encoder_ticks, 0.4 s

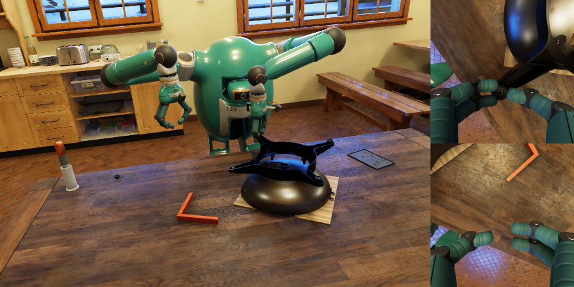R joints 80 81 -40 112 99 -104 112, 442 -300 243, 0 0 -100, 50 -87 0, 23, tips 0 -20 129, 12 20 131, -12 19 131. L joints 119 41 -93 107 -75 73 58, 389 8 143, -9 3 -100, 86 -50 -9, 10, tips 0 14 129, 12 -14 130, -12 -13 130. Torso joints 435. Base. Camera 1452 -291 614, -91 11 -41, 15 99 -8
2963,2973,1592,3323,3172,861,3319,23,0,-20,129,12,20,131,-12,19,131,3406,2509,988,3270,1199,2882,2704,10,0,14,129,12,-14,130,-12,-13,130,435,0,0,2048

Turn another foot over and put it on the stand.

2963,2973,1592,3323,3172,861,3319,22,0,-20,129,12,20,131,-12,19,131,3406,2509,988,3270,1199,2882,2703,16,0,17,129,12,-17,130,-12,-16,130,435,0,0,2048
